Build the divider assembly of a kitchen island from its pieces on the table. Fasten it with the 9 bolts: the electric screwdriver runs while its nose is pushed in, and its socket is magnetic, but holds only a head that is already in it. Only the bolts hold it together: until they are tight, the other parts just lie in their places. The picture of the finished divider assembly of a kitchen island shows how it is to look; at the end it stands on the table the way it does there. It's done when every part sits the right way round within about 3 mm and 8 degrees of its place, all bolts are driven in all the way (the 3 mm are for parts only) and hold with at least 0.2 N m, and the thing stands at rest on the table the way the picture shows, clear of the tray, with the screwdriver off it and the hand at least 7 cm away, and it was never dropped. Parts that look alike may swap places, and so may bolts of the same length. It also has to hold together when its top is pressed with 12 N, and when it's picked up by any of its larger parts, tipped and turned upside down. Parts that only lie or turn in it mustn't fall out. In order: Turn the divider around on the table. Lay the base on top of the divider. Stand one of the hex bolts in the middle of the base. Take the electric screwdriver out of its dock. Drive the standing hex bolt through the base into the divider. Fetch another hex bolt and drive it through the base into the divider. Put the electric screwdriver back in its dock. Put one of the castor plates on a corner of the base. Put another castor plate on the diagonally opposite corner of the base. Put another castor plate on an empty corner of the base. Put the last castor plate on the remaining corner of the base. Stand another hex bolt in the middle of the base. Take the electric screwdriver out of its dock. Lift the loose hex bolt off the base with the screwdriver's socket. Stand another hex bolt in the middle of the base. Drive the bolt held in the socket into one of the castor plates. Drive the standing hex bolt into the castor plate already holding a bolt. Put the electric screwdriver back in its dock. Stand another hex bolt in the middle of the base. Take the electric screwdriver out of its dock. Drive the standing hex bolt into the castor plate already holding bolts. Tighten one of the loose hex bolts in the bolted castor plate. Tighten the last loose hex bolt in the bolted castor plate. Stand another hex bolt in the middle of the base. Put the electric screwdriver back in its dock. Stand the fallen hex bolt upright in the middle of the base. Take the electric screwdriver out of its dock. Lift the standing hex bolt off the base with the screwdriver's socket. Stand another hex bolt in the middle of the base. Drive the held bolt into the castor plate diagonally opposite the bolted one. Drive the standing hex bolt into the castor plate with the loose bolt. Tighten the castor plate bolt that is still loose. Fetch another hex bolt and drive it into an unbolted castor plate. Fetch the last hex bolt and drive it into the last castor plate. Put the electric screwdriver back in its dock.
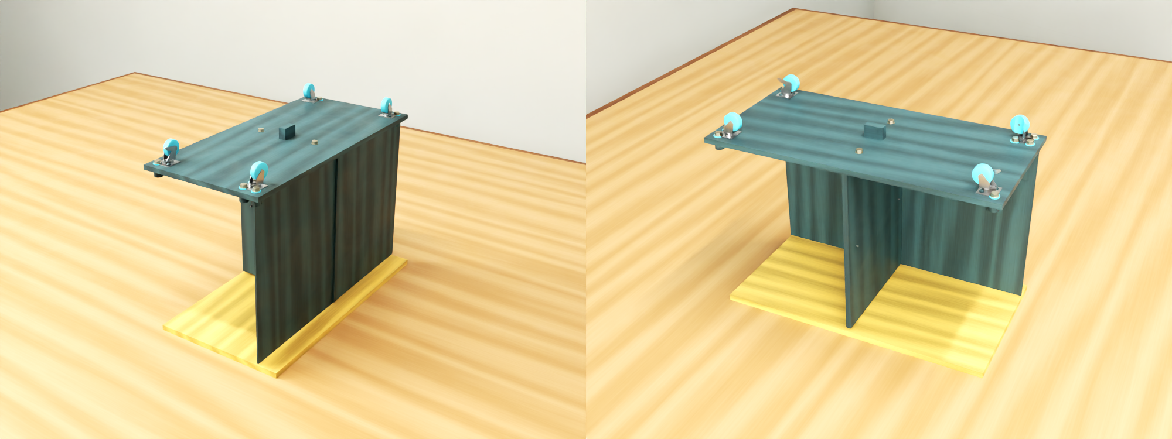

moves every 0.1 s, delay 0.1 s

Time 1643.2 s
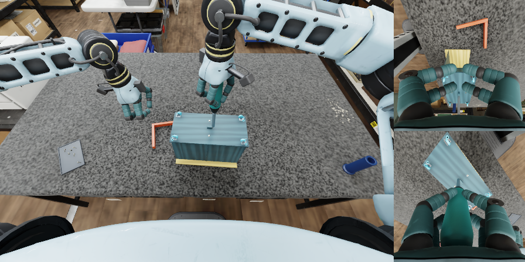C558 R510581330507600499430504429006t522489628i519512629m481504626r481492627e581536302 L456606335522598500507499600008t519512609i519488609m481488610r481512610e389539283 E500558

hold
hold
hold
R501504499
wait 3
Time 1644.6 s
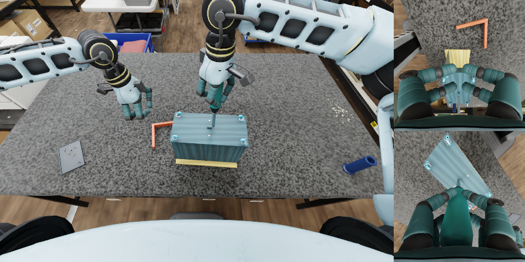C558 R511581330506600499430504429006t522489628i519512629m481504626r481492627e581536302 L456606335522598500507499600008t519512609i519488609m481488610r481512610e389539283 E500558

hold
hold
hold
hold
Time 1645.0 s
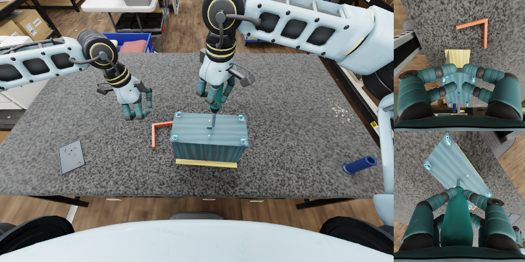C558 R511581330506600500430504429006t522489628i519512629m481504626r481492627e582536302 L456606335522598500507499600008t519512609i519488609m481488610r481512610e389539283 E500558

hold
hold
hold
hold
hold
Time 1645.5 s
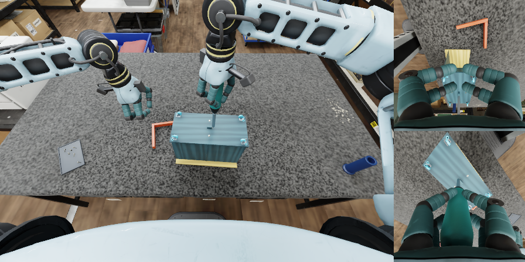C558 R511581330506600500430504429006t522489628i519512629m481504626r481492627e582536302 L456606335522598500507499600008t519512609i519488609m481488610r481512610e389539283 E500558

hold
hold
R500504499
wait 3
R501504501
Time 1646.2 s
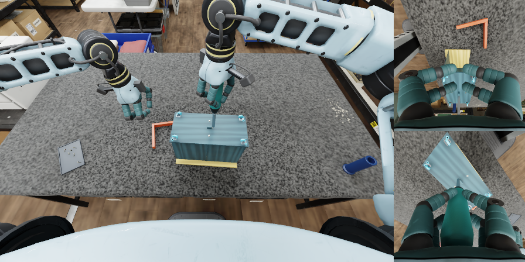C558 R511581330506600500430504429006t522489628i519512629m481504626r481492627e581536302 L456606335522598500507499600008t519512609i519488609m481488610r481512610e389539283 E500558

hold
hold
R500504499
R500504497
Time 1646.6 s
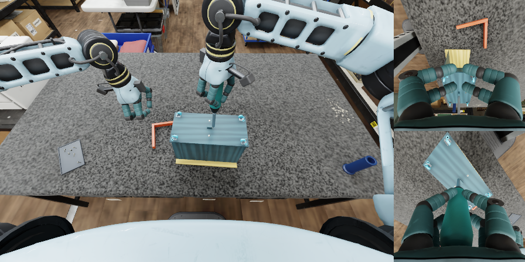C558 R511581330507600499430504429006t522489628i519512629m481504626r481492627e581536302 L456606335522598500507499600008t519512609i519488609m481488610r481512610e389539283 E500558

hold
R500504498
hold
R500503500
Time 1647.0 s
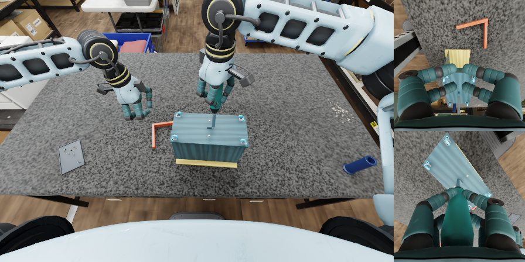C558 R510581330507600500430504429006t522489628i519512629m481504626r481492627e581536302 L456606335522598500507499600008t519512609i519488609m481488610r481512610e389539283 E500558

hold
hold
hold
hold
hold
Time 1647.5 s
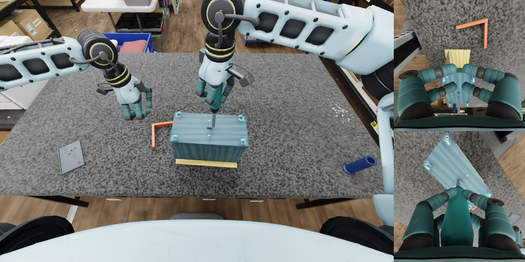C558 R510581330507600499430504429006t522489628i519512629m481504626r481492627e581536302 L456606334522598500507499600008t519512609i519488609m481488610r481512610e389539283 E500558

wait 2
R501503499
R502501499
R503499500
R503498500
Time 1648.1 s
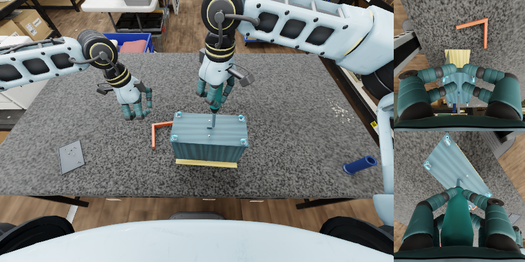C558 R510581330507600499430504429006t522489628i519512629m481504626r481492627e581536302 L456606334522598500507499600008t519512609i519488609m481488610r481512610e389539283 E500558

hold
R502499499
hold
hold
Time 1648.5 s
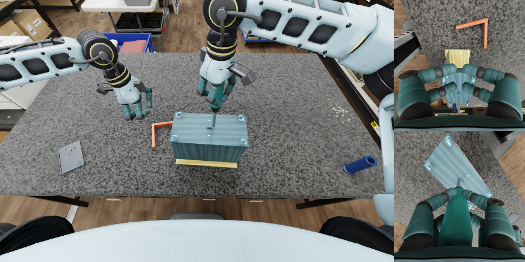C558 R511580330506600499430504429006t522489628i519512629m481504626r481492627e582535301 L456606334522598499507499600008t519512609i519488609m481488610r481512610e389539283 E500558

hold
hold
hold
hold
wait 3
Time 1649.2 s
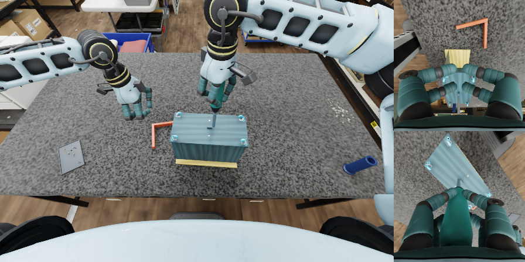C558 R511580330506600499430504429006t522489628i519512629m481504626r481492627e582535301 L456606334522598500507499600008t519512609i519488609m481488610r481512610e389539283 E500558

R500500499
R500494499
R499487498
R491483496
R481482493500501501500
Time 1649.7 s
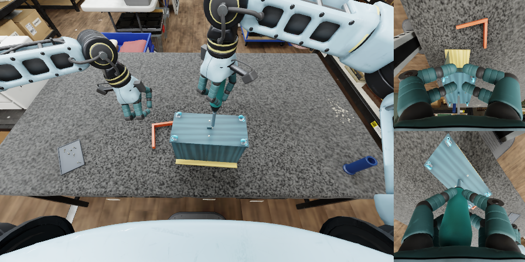C558 R511578329506600499430504429007t522489628i519512629m481504626r481492627e582535301 L456606334522598499507499600008t519512609i519488609m481488610r481512610e389539282 E500558

R471485489500501502500
R466488488
R468491489500500502500
R474493491
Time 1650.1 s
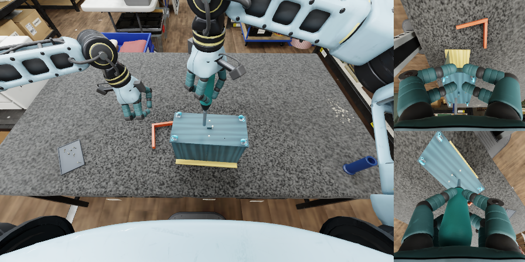C558 R502574327505600499429503430007t522489628i519512629m481504626r481492627e576532302 L456606334522598499507499600008t519512609i519488609m481488610r481512610e389539282 E500558

R484495494
hold
hold
hold
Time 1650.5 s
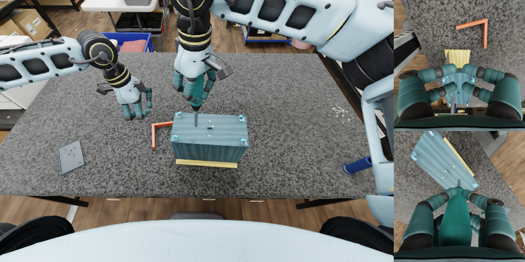C558 R497573325504600499429502430007t522489628i519512629m481504626r481492627e571531303 L456606334522598499507499600008t519512609i519488609m481488610r481512610e389539282 E500558

hold
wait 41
R504499500
R512501503
R520503506
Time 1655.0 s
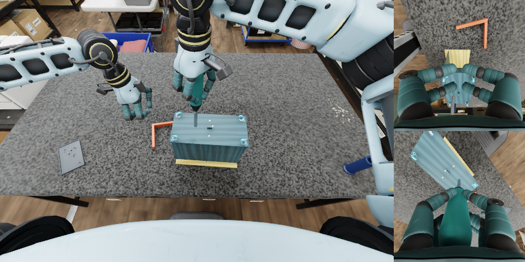C558 R497573325504600499429502430007t522489628i519512629m481504626r481492627e571531303 L456606334522597499507499600008t519512609i519488609m481488610r481512610e389539282 E500558

R528505508
R532505509500500499500
R534505509
R533504509
